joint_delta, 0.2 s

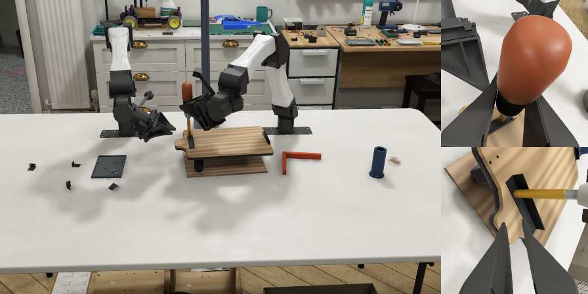R joints 7 2 121 45 36 22, 300 -122 121, 2 82 -58, 15 57 81, 17. L joints 35 28 81 68 27 98, 293 -74 206, -49 -74 -46, -85 52 6, 30. Camera 1876 -40 835, -90 5 -44, 5 100 0

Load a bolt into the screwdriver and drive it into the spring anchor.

L500500500500500500490
